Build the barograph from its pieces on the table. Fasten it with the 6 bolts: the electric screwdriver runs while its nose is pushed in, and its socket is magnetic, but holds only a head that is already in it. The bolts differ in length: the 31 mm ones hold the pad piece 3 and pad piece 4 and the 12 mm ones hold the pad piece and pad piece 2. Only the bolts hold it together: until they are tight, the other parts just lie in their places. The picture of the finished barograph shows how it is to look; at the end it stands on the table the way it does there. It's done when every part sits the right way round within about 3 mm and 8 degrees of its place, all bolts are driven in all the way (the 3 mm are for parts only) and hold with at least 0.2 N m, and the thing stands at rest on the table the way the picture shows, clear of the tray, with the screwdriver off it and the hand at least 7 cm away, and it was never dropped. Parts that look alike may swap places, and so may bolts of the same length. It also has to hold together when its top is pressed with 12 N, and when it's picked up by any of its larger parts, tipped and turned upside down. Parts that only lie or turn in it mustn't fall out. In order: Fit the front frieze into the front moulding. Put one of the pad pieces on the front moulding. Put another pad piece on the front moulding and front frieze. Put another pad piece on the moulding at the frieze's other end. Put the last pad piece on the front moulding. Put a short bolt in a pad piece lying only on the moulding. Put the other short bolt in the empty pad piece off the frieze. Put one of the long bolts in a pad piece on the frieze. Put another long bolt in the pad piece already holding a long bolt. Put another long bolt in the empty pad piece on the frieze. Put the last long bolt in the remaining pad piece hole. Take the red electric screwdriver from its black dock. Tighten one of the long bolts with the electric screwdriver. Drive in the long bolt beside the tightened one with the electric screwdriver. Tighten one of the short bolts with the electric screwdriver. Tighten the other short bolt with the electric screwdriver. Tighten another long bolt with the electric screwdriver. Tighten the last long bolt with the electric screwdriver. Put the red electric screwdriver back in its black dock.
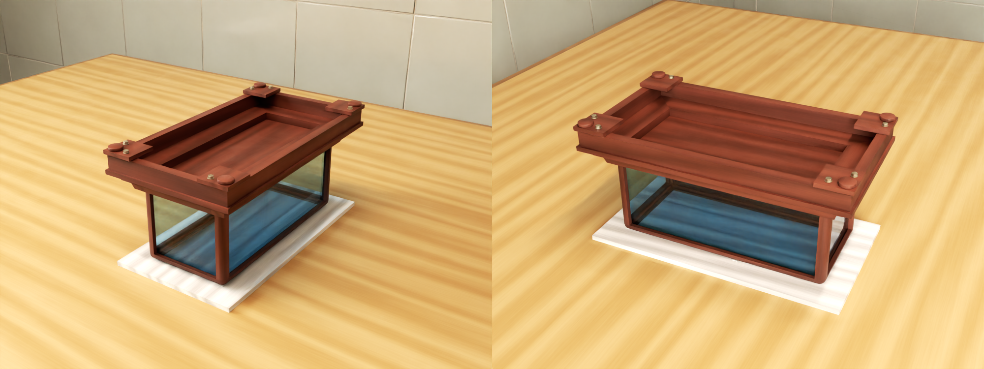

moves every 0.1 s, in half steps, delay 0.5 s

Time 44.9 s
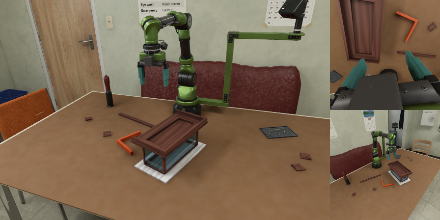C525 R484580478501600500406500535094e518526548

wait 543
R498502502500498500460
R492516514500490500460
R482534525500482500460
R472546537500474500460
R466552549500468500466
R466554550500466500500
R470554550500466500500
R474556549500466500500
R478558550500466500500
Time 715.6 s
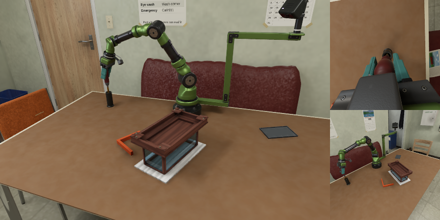C525 R400612598467594509529501596039e484536556

R500516500
R500512500
hold
hold
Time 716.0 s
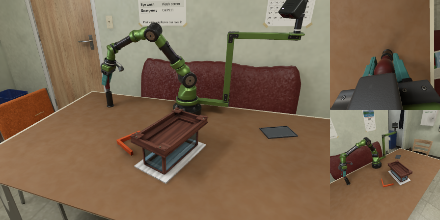C525 R400620597467594509529501596039e481538554

hold
hold
hold
hold
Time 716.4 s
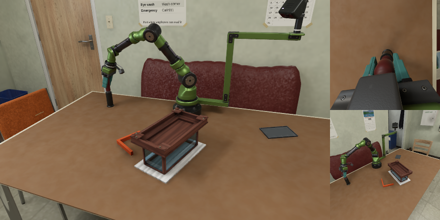C525 R400622597467594509529501596039e480539555

R498506500500500500517
hold
hold
hold
R500502500
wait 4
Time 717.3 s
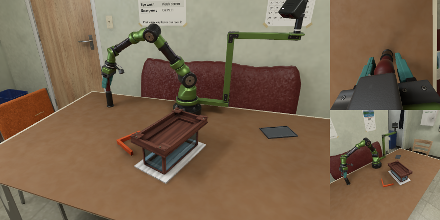C525 R400623597467594509529501596056e480539555

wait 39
R500494500
R500482498
R500466498
R502454502
R502444502
R498438500
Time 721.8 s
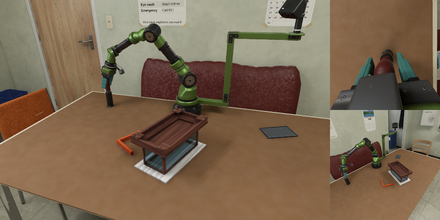C525 R400622597467594509529501596056e480539555

R498444500
R500456502
R500472500
hold
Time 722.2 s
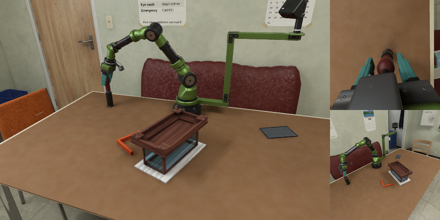C525 R400612597467594509529501596056e484536555

R500498500
hold
hold
hold
